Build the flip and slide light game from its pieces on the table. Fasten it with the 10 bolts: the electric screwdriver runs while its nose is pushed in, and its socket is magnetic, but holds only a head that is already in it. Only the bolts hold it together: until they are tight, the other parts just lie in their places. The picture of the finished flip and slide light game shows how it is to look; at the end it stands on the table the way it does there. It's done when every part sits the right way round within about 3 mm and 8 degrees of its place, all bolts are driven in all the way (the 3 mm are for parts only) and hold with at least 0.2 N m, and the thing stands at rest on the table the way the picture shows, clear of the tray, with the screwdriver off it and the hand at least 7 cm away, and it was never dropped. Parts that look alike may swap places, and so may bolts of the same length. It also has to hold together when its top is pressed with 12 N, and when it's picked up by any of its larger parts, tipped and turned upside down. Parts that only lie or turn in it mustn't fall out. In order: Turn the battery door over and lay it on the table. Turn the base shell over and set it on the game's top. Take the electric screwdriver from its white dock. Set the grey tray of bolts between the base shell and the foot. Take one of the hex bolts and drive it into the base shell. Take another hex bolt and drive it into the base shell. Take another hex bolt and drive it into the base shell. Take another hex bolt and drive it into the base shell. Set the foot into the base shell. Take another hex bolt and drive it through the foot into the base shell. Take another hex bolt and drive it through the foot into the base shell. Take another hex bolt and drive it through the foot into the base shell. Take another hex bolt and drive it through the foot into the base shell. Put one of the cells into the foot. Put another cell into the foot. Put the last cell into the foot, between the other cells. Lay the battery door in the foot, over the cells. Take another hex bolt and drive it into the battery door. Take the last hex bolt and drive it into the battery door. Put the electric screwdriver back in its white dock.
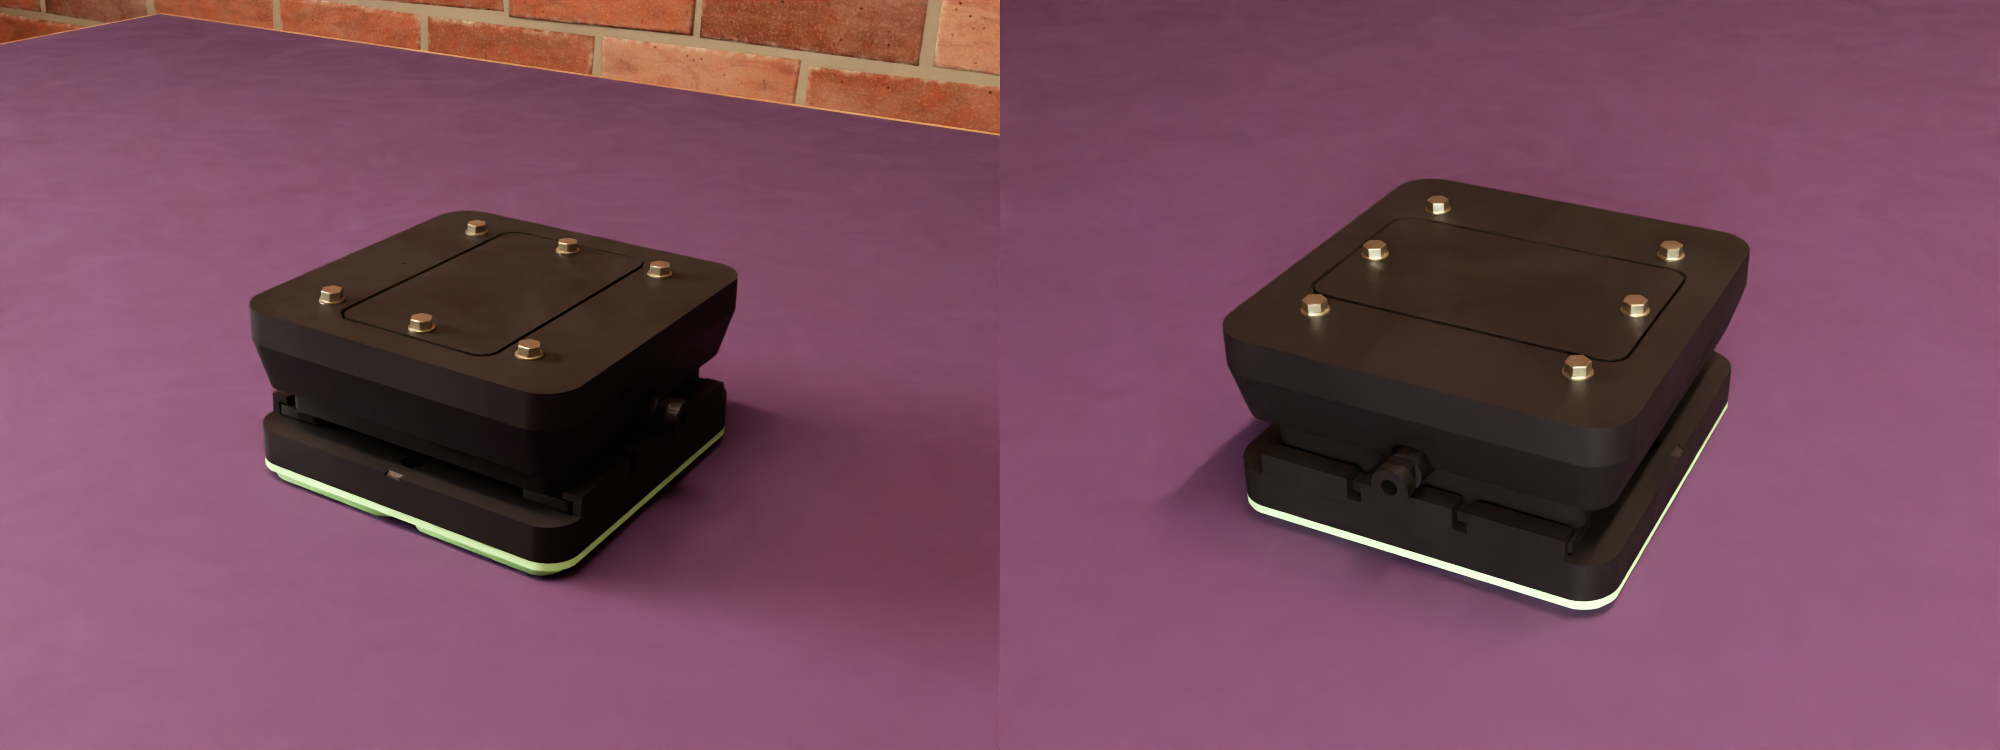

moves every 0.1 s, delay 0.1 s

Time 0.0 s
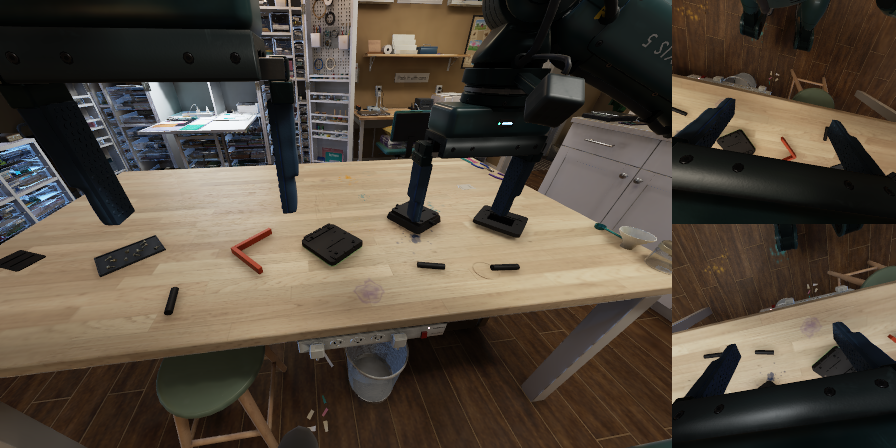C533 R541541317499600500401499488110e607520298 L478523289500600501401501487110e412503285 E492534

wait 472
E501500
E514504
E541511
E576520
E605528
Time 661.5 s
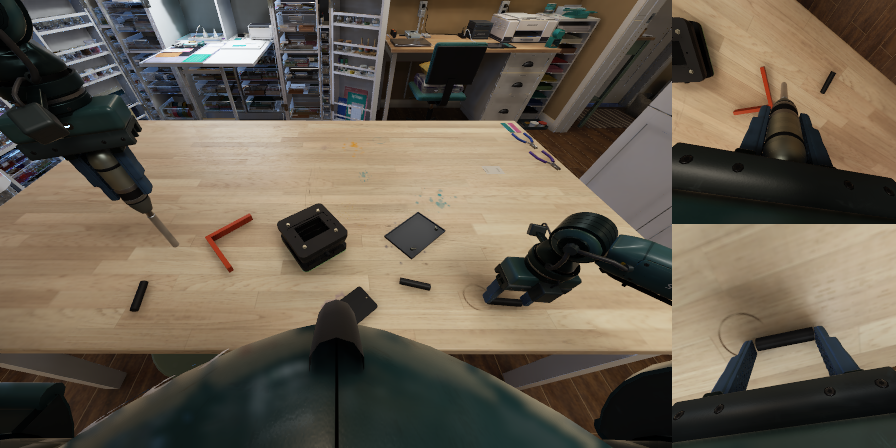C548 R597625307501600499600499491068e635557244 L423562322501600501406501467033e375530270 E500548

R500501500500500500490
R500501500500500500490
R500501500500500500490
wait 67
R501498500
R501495500
R500488500
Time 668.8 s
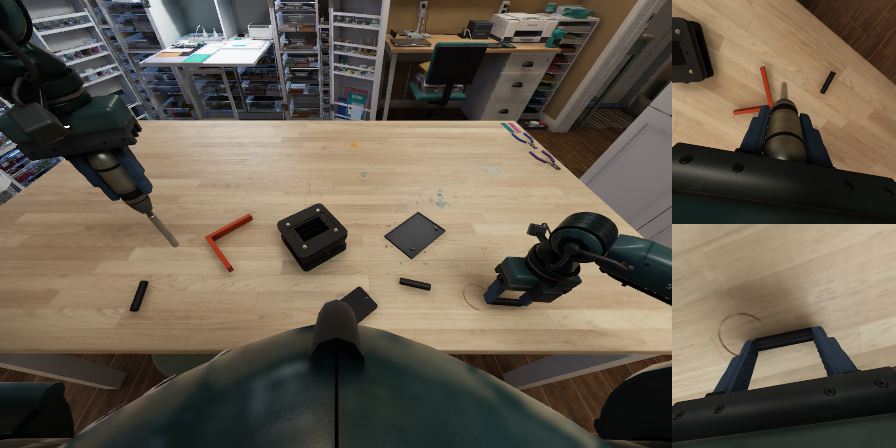C548 R597625307501600499600499491066e635557244 L423562322501600501406501467033e375530270 E500548

R499482500500499500500
R494478503500493500500
R488477505500486500500
R479481508500476500500
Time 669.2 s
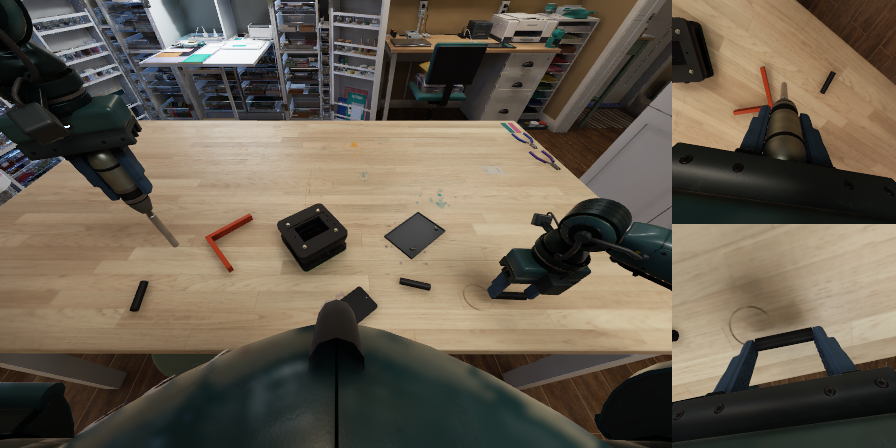C548 R595617308501600500600499497066e635554245 L423562322501600501406501467033e375530270 E500548

R470486510500468500500
R464491511500464500500
R463493511500463500500
R463494512500463500500
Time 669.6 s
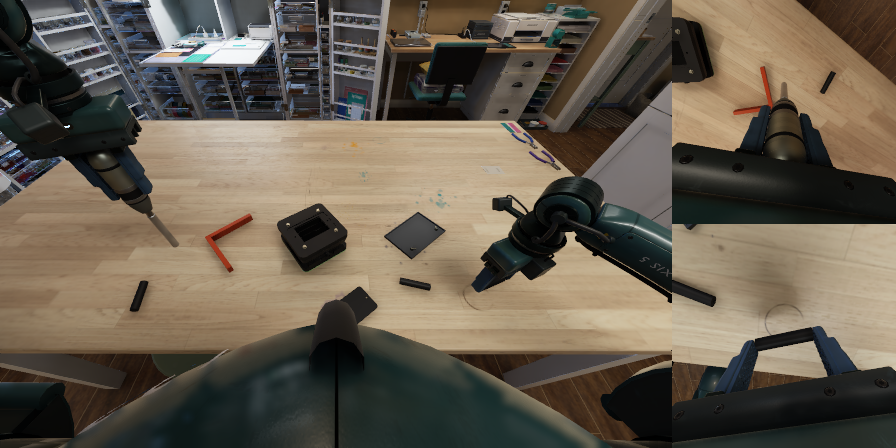C548 R582612313501600500591499542066e631565254 L423562322500600501406501467033e375530270 E500548

R462495513500461501500e482511536
R461495514500460501500e484499538 Le500497499
R463495514500460500500e483494537
R462494515501460500500e480494537
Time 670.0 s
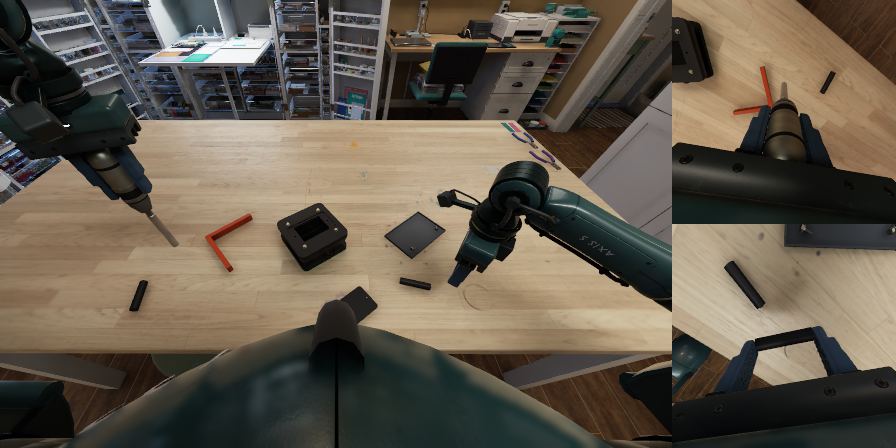C548 R566609319501600500555500584066e623570268 L423562322500600501406501467033e375530270 E500548

R460493516501459501500e478491539
R460492514500460501500e477490536
R460491512500459500500e475486535
R461492512500459500500
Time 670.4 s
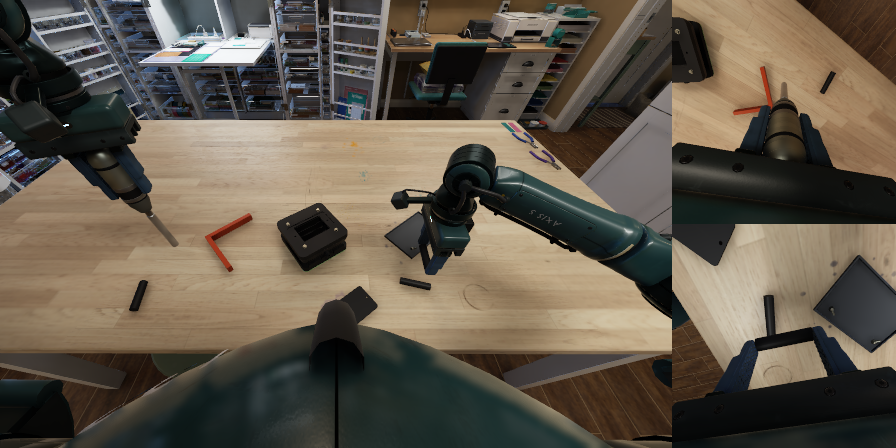C548 R548607325500600501499499600066e614567284 L423561322500600501406501467033e375529269 E500548

R462494513500460501500e471491529
R461494514500460501500
R461492514500459500500
R460491514500459500500
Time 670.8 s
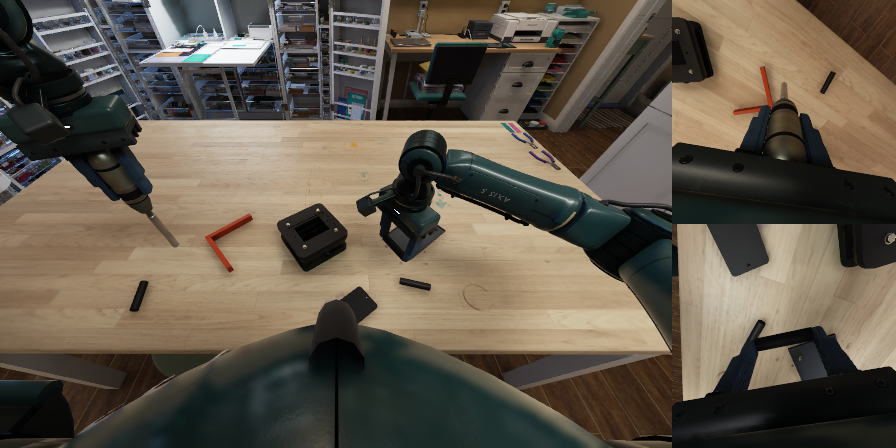C548 R531604330499600500444499583066e602563297 L423562322500600501406501467033e375529269 E500548

R460492514501459501500
R461493514501459501500
R462493512500459500500
R463493512500460500500
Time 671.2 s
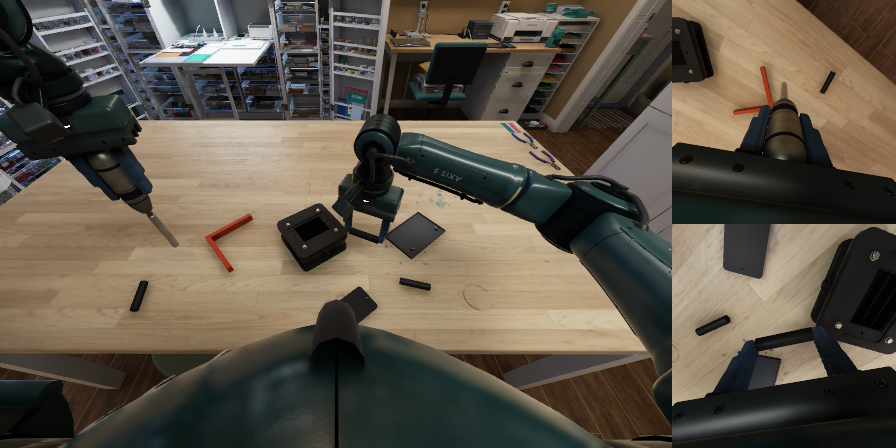C548 R515601335499600500407499537066e587559306 L423562322500600501406501467033e375529269 E500548

R464495512500462500500
R464495513501462501500
R464495512501462501500
R467498511501464501500
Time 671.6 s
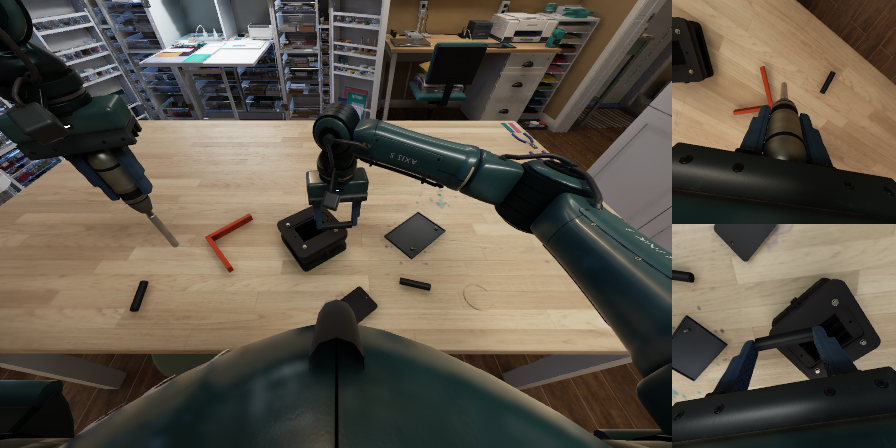C548 R500599339499600500402499483066e572554312 L423562322500600501406501467033e375529269 E500548

R472503509500469500500
R481510507500479500500
R489516504500488500500
R495517501501495500500
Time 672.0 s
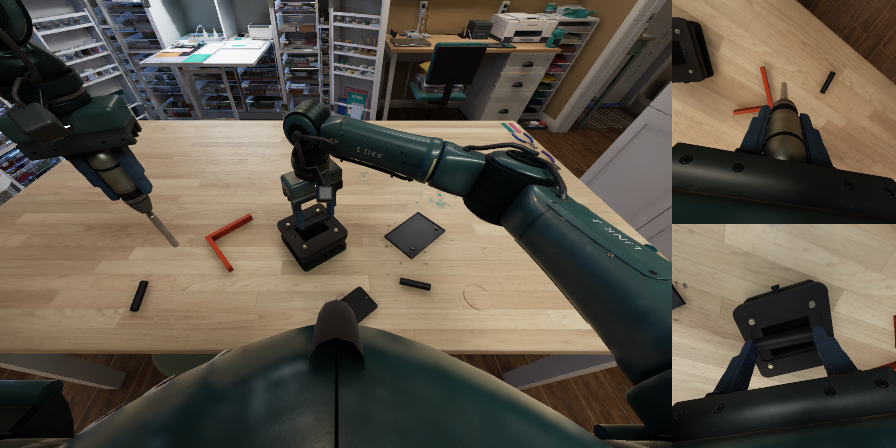C548 R491601342499600499415499447066e560551313 L423562322500600501406501467033e375529269 E500548

R498512500
R499507500
hold
R500501500
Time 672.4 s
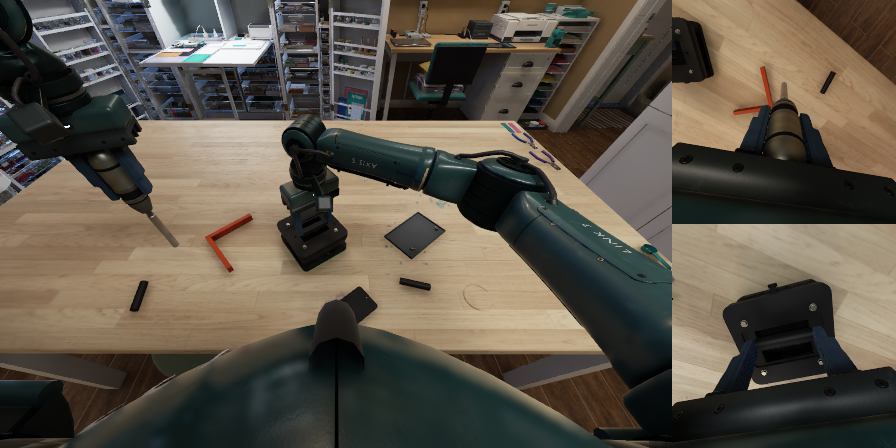C548 R489605342499600500417499445066e559554313 L423562322501600501406501467033e375529269 E500548

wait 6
R500500500500499500500
hold
hold
hold
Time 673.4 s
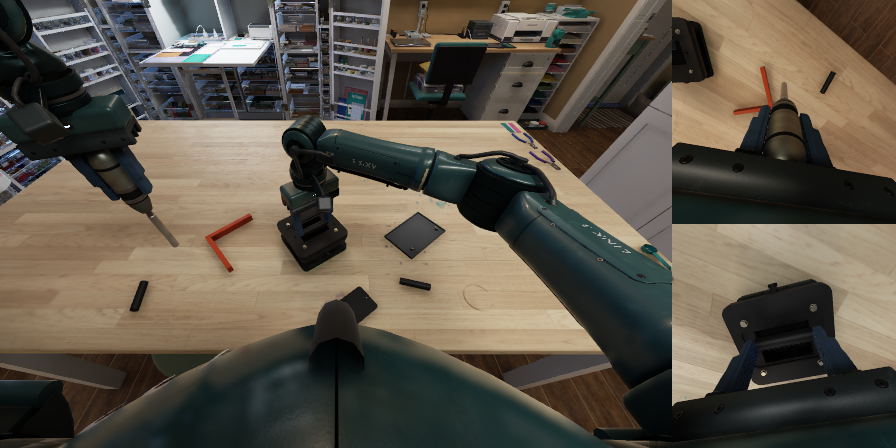C548 R489606342499600500417499444066e559554313 L423562322501600501406501467033e375529269 E500548

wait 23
R500502500
R501504500
R501507500
R502508499
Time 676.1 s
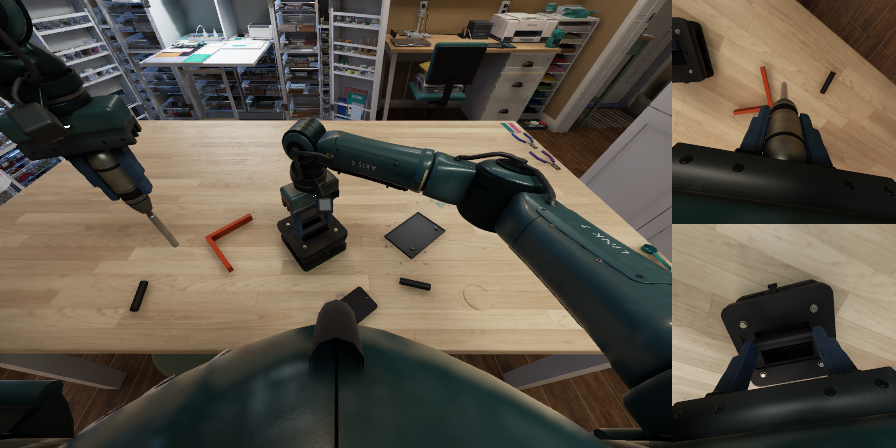C548 R490607342499600500417499444066e559554313 L423562322501600501406501467033e375529269 E500548

R501509499
R500509500
R500508501
R500507501
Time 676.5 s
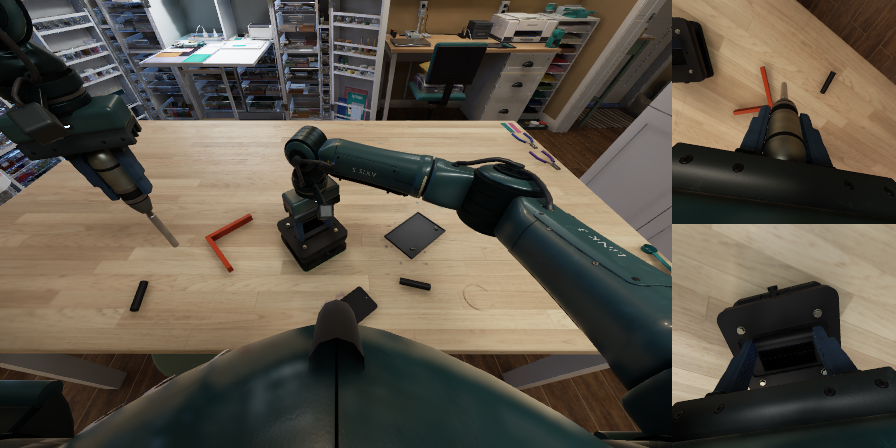C548 R490611342499600500417499444066e559556312 L423562322501600501406501467033e375529269 E500548

R501505500
R500504500499500500514
R500501500499500500510
hold
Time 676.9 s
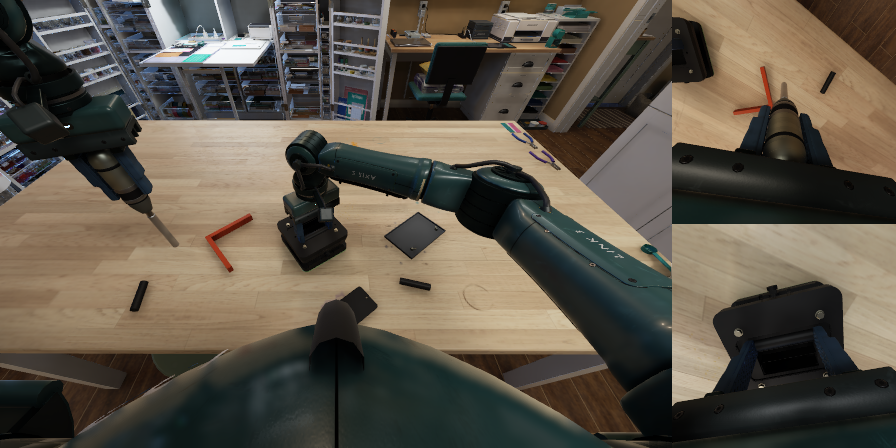C548 R490612342499600499417499444072e559557312 L423562322501600501406501467033e375529270 E500548

hold
hold
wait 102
R500498501
R501494501e501501500
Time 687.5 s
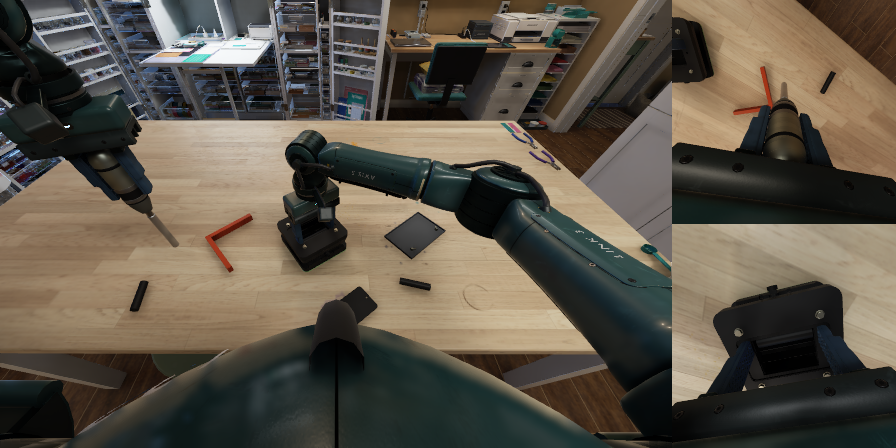C548 R490612343499600499417499444076e559557312 L423562322501600501406501467033e375529269 E500548

R503487499500503500500
R508482496500508500504
R514480492500516500500
R521483487500524500500
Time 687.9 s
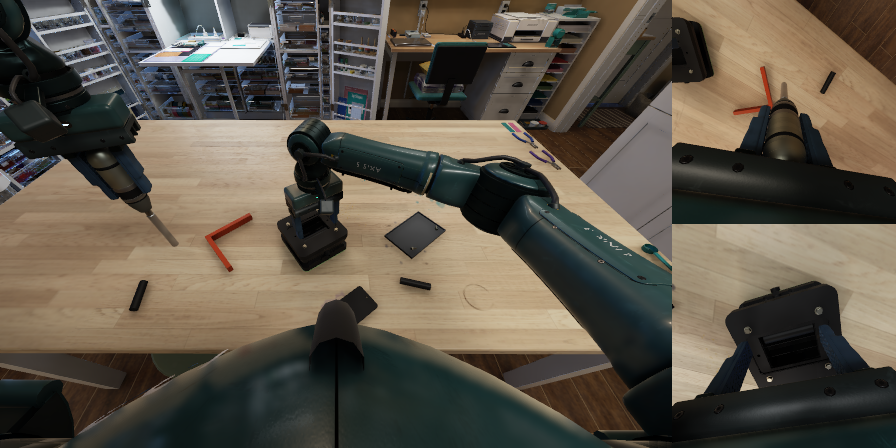C548 R492606342499600499413499451080e560555312 L423561322501600501406501467033e375529270 E500548

R525487484500530500500
R528492482500534500500
R529496482499535500500
R528499483499533500500
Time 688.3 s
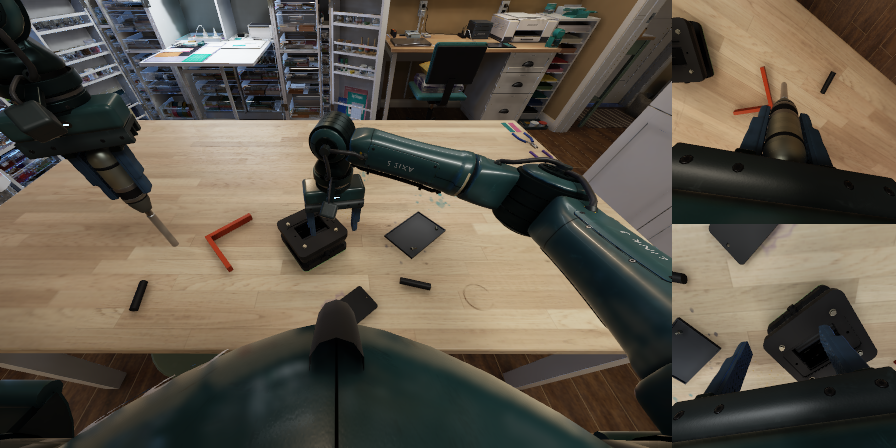C548 R502601335499600500400499492080e572555311 L423561322501600501406501467033e375529270 E500548

R522505486500525500500e522511491
R515510490500517500500
R508512494499509500500
R504510498
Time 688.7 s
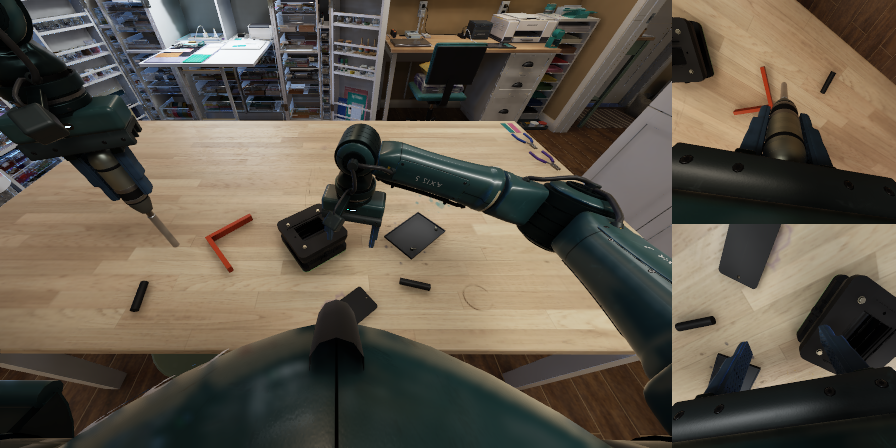C548 R510604331499600500403499525080e582560308 L423562322501600501406501467033e375529269 E500548

R500505499
hold
hold
R500500500
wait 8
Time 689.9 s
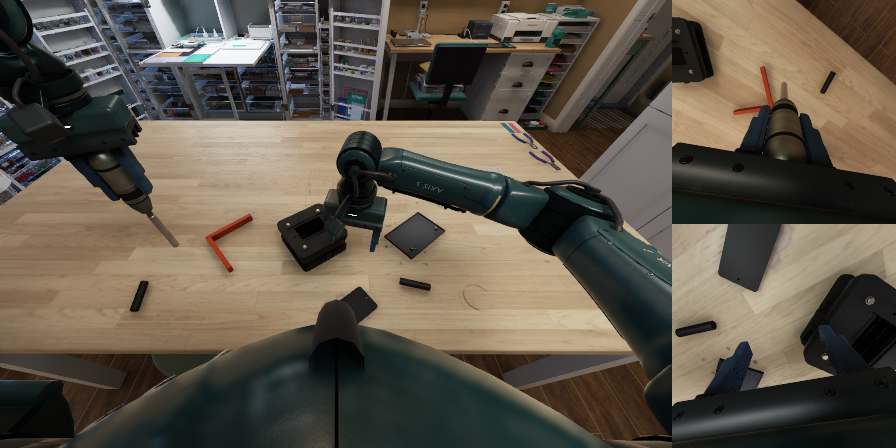C548 R510606330499600500403499526080e583561307 L423562322501600501406501467033e375529269 E500548

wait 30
R503500499501501500500
R507500498502501499500
R514501495505500499500
R521500491507499498500
R529500488509500498500
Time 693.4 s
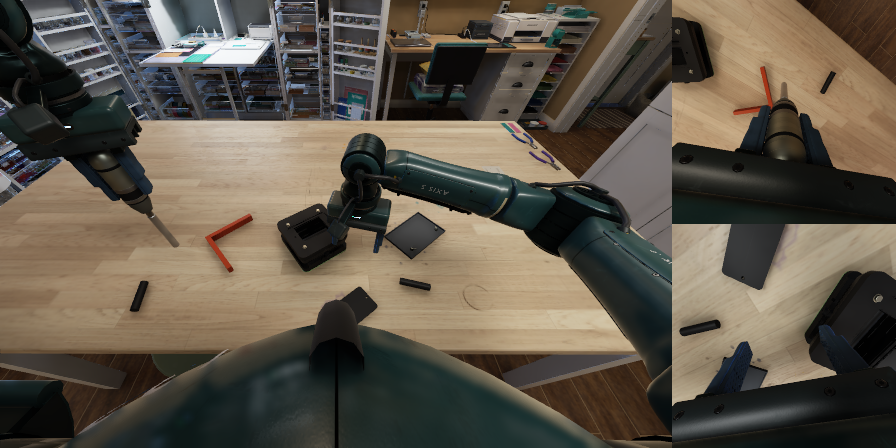C548 R513606329500600503404499526080e586561306 L423562322501600501406501467033e375529269 E500548

R535501487510500497500
R537501487510500497500
R537499486511500497500
R537499486511500497500
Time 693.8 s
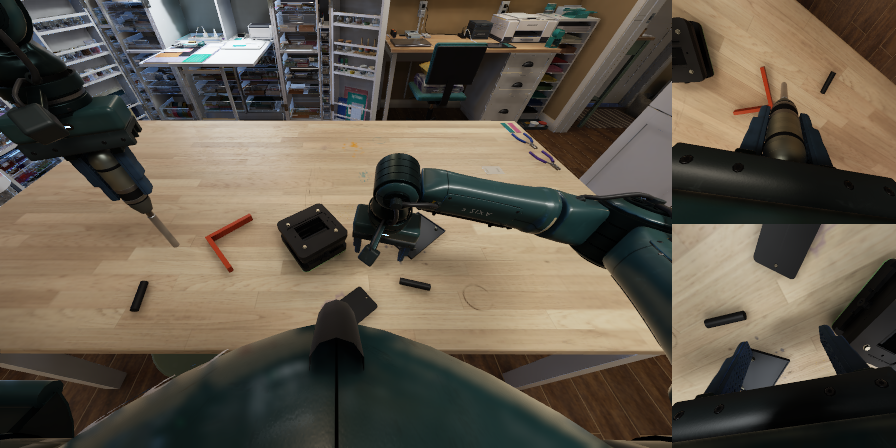C548 R526607324503598517403499526080e599560300 L423562322501600501406501467033e375529269 E500548

R538501486510500497500
R534503488509500497500
R527506490507500498500
R518511493505500498500
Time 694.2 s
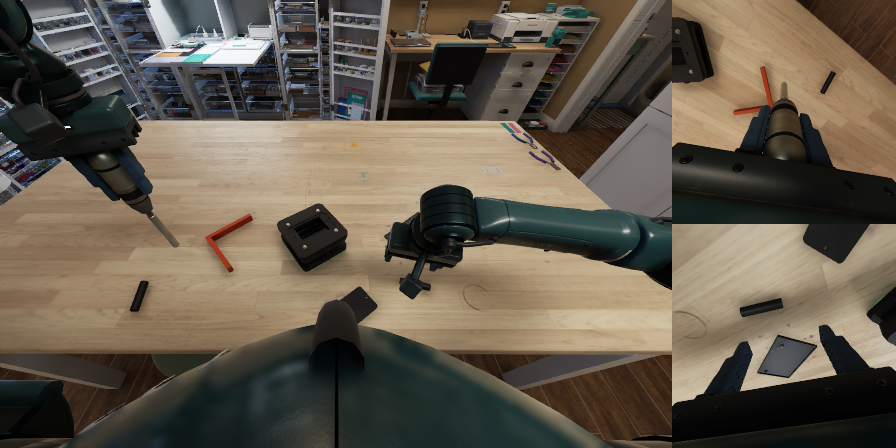C548 R541607319507595532403498525080e613559289 L423562322501600501406501467033e375529269 E500548

R510515496
R504519497
R501521499500500500500
R499522500
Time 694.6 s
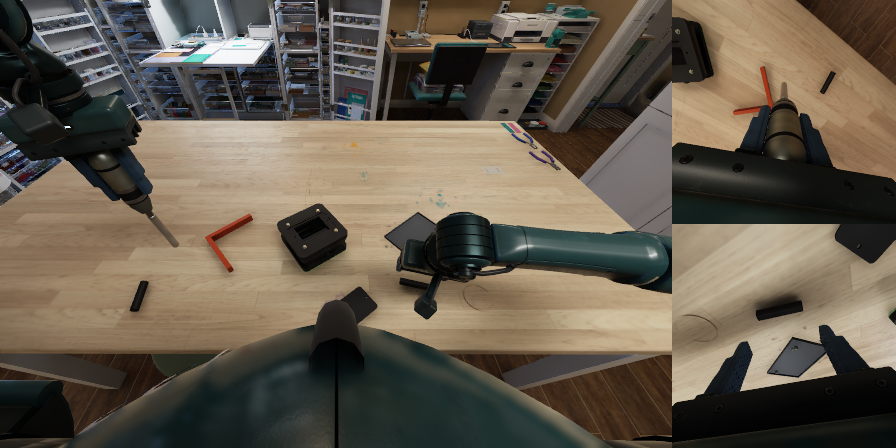C548 R547613317508593536403499525080e617560284 L423562322501600501406501467033e375529269 E500548

R498521501
R499518500
R500515500
R500513500
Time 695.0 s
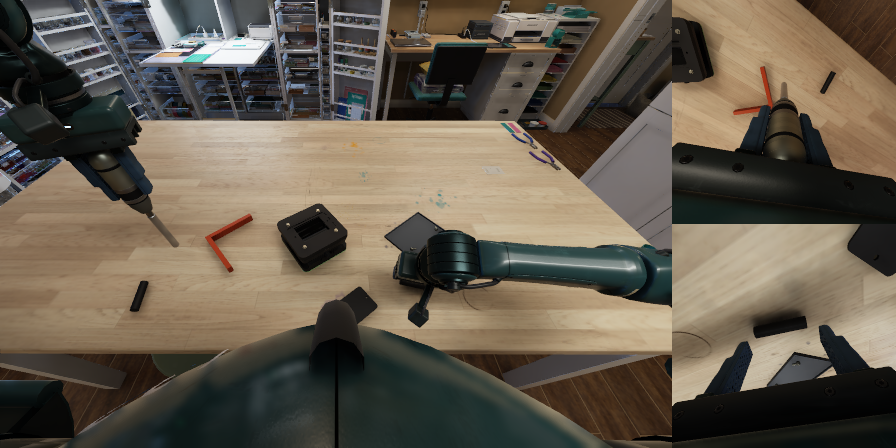C548 R546621317508593536403499525080e616564283 L423562322501600501406501467033e375529269 E500548

R501510500
R501506500
hold
hold
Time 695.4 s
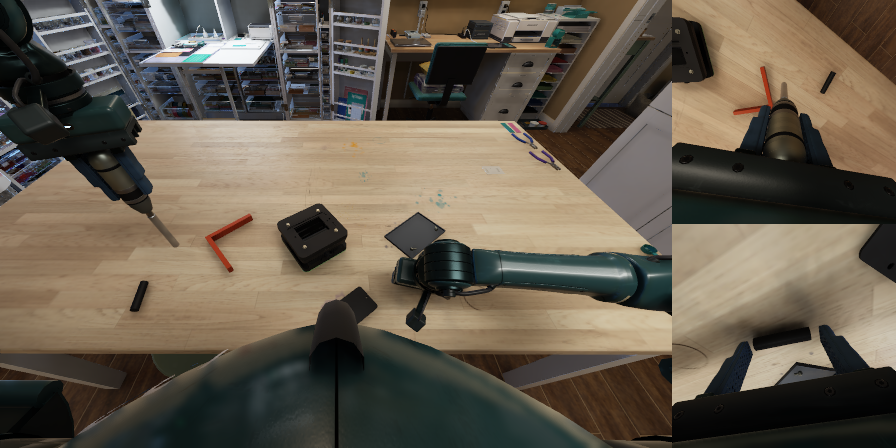C548 R547626317508593536403499525080e616565282 L423562322501600501406501467033e375529269 E500548

R500500500500500500460
R500500500500500500460
R500500500500500500460
R500500500500500500460
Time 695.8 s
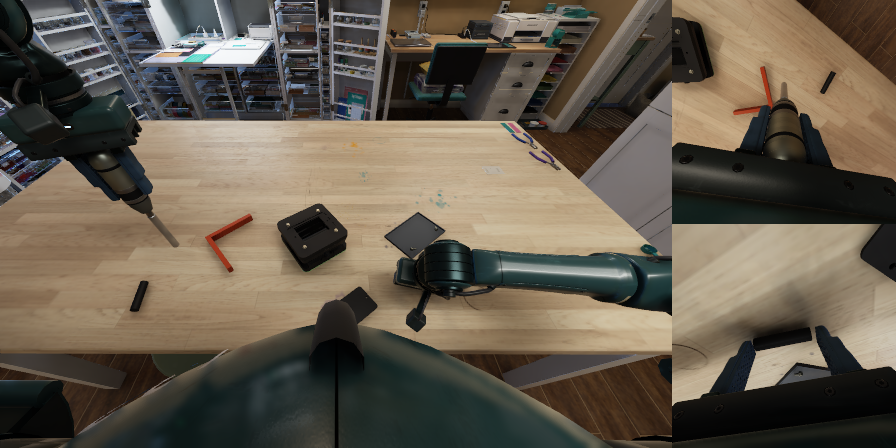C548 R547626317508593536403499525068e616565282 L423562322501600501406501467033e375529269 E500548

R500500500500500500490
R500500500500500500490
R500500500500500500490
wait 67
R501498500
R501495500
R500488500
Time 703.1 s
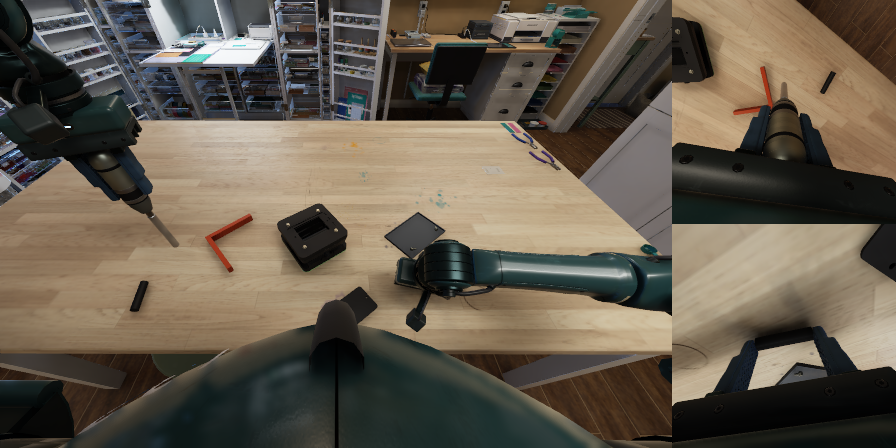C548 R547626317508593536403499525066e616565282 L423562322501600501406501467033e375529269 E500548

R499481500
R495474503499498500500
R489470507498495499500
R478470513496492498500
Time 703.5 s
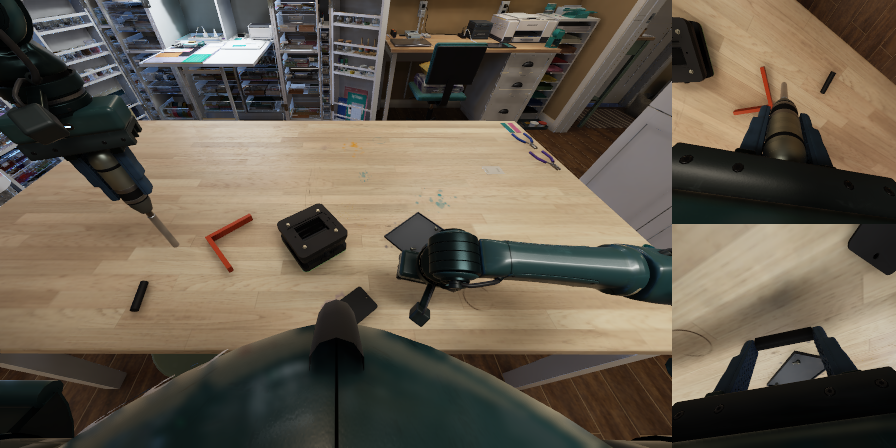C548 R546618317508593536403499524066e617562284 L423562322501600501406501467033e375529269 E500548

R468473517494489497500
R462476521493487497500
R461479522493486497500
R459483523492485498500
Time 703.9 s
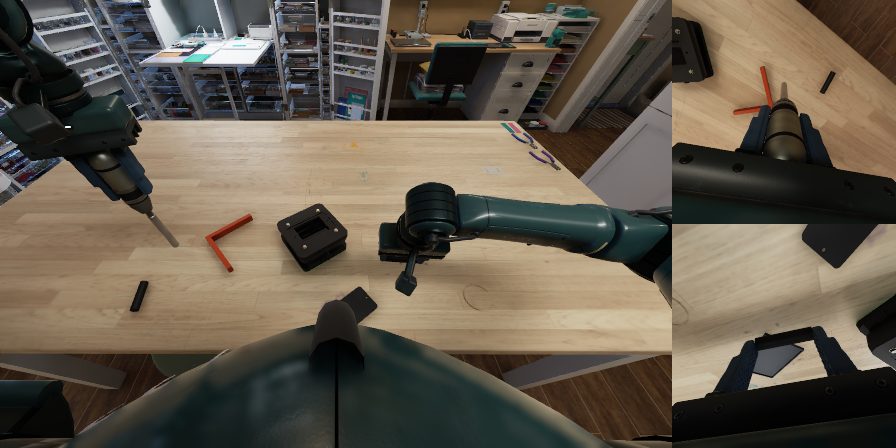C548 R534607323507595530401504510066e606558296 L423562322500600501406501467033e375529269 E500548

R456486523491483498500
R454486524491482499500
R455486523492482499500
R456487523493483500500
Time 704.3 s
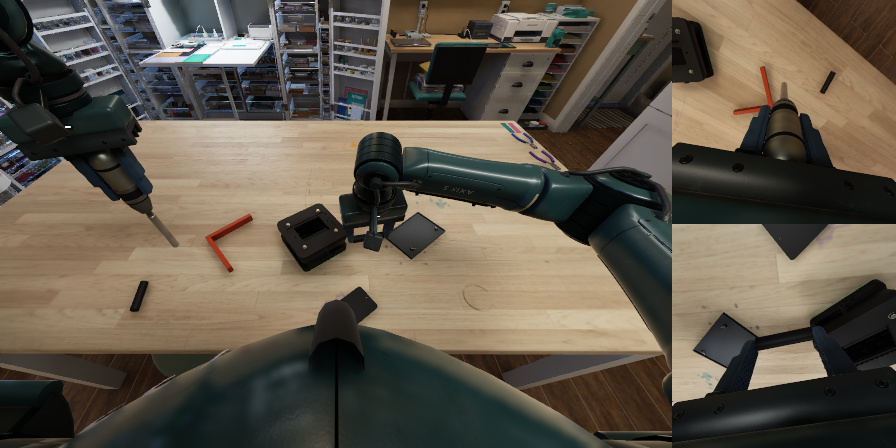C548 R517600333504598518401507486066e588554307 L423562322500600501406501467033e375529269 E500548

R457489523493483500500
R458492524493483501500
R458496524493483501500
R462504521494485501500
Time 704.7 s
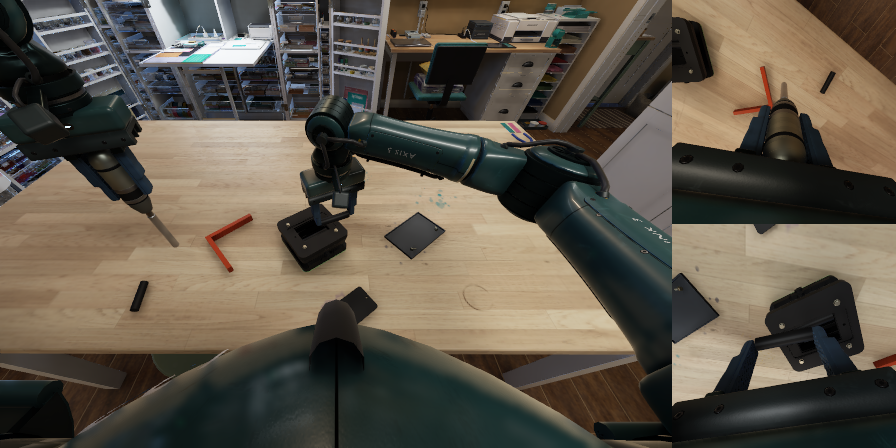C548 R499596342501600508408504461066e569549313 L423562322500600501406501467033e375529269 E500548

R469513517495488501500
R480519511497492501500
R491521506499496500500
R497517503
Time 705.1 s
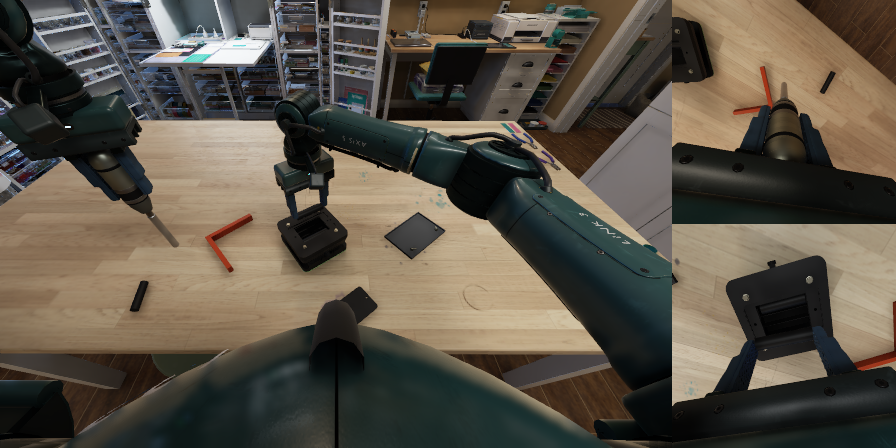C548 R486599349499600499416499445066e552549313 L423562322500600501406501467033e375529269 E500548

R500512501
R500506500
R500503500
hold
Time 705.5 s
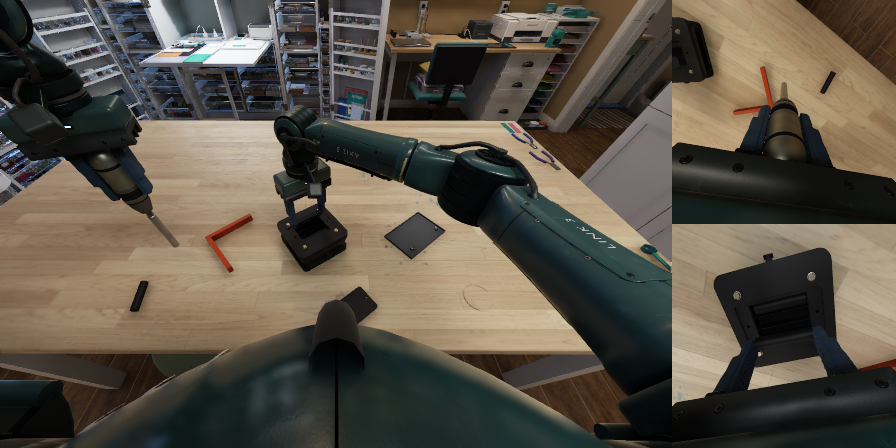C548 R485605350499600499417499444066e551551313 L423562322501600501406501467033e375529269 E500548

hold
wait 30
R500502500
R499504500
R498507500
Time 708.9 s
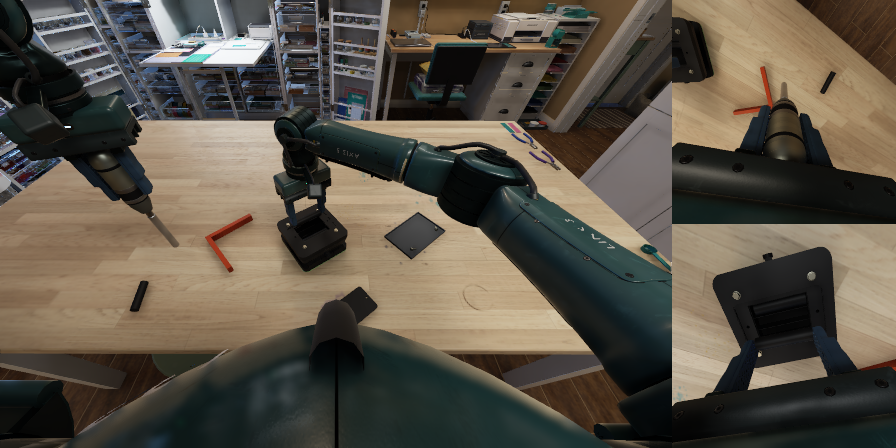C548 R485605350499600499417499444066e550551313 L423562322501600501406501467033e375529269 E500548

R498509501
R499511500
R500511500e500509498
R501509500
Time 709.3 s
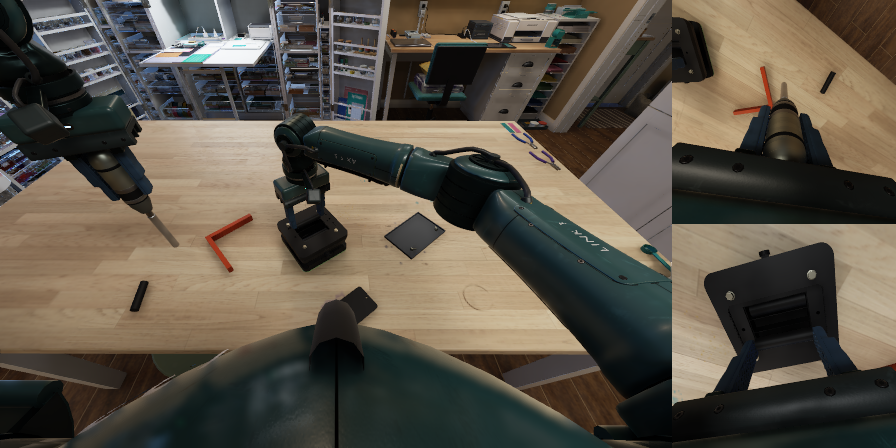C548 R485609350499600499417499444066e549553312 L423562322501600501406501467033e375529269 E500548

R501507500
R501505501
R500504501500500500514
R499503501500500500510
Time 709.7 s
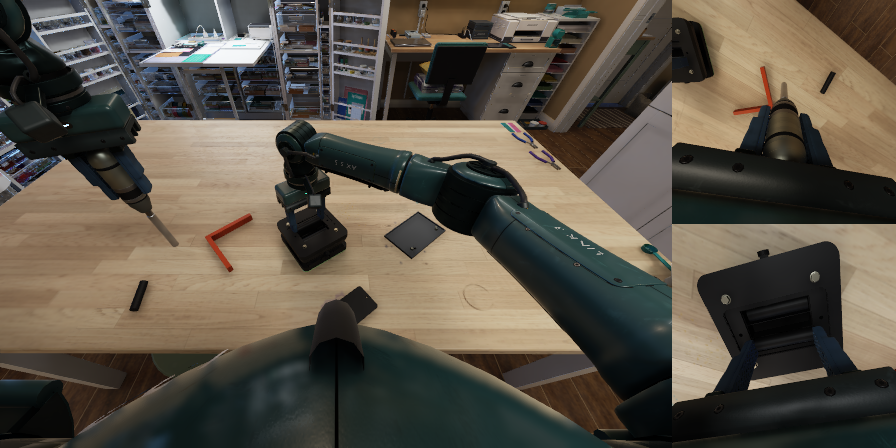C548 R485611350499600499417499444066e549555312 L423561322501600501406501467033e375529270 E500548

hold
hold
hold
hold
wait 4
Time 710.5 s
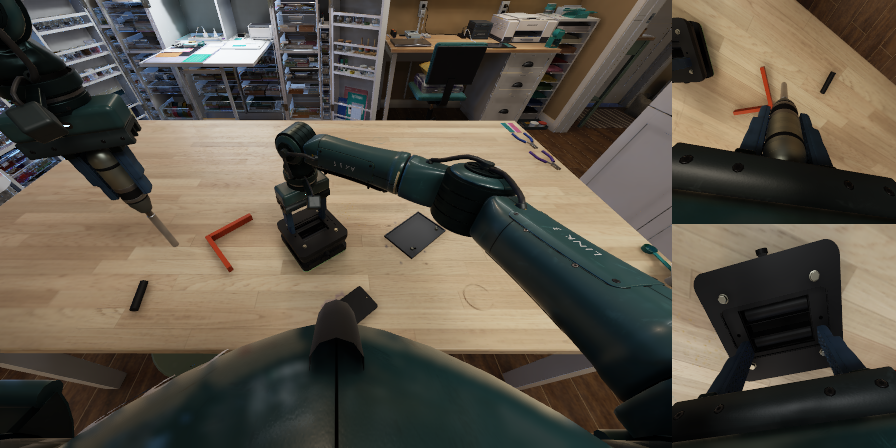C548 R484612350499600499417499444076e549555312 L423561322501600501406501467033e375529270 E500548

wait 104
R501500500
R501497500
R500493500500501500500
R499487499500504501500
R499484498500509501504
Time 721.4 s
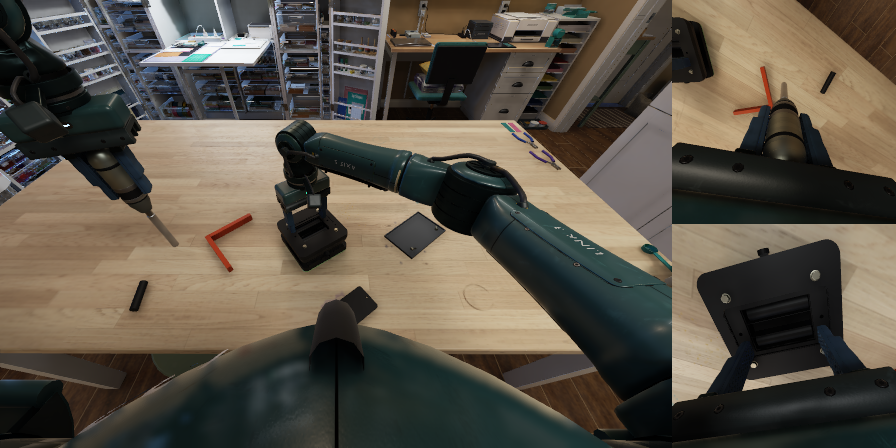C548 R485611350499600499417499445076e549554312 L423561322501600501406501467033e375529269 E500548

R498486497500517500500
R496489495500525500500
R495495493500532500500
R496499493500538500500
